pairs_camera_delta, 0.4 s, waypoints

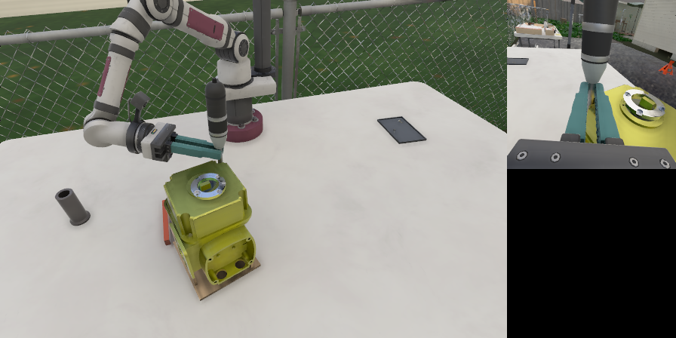R -75 -35 571, 98 19 -4, -15 62 -77, 9. Camera 561, -4 -76 -65

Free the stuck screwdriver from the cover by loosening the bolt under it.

position x=+0 y=+0 z=+1 rotation rx=+0.0 ry=+0.1 rz=-0.2 grip=-9
